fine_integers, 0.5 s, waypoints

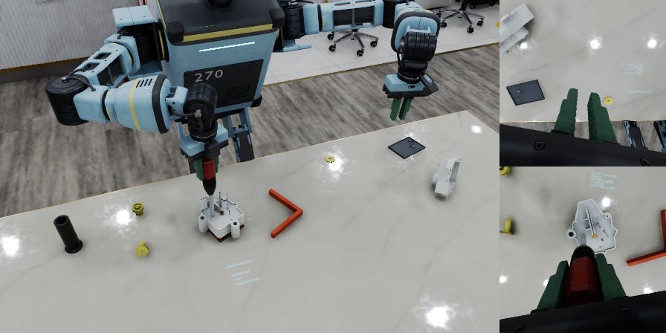R 476 -160 225, -1 0 -100, -32 95 0, 33. L 476 410 269, 0 0 -100, -24 -97 0, 15. Camera 1219 -309 910, -70 25 -67, 34 94 0
47611,-16008,22526,5153,-30905,-27,3344,47623,41007,26890,31164,-3747,65,1500

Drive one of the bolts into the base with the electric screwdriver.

47601,-16003,21869,5151,-30867,-126,2040,47683,41002,26883,31162,-3737,73,1500
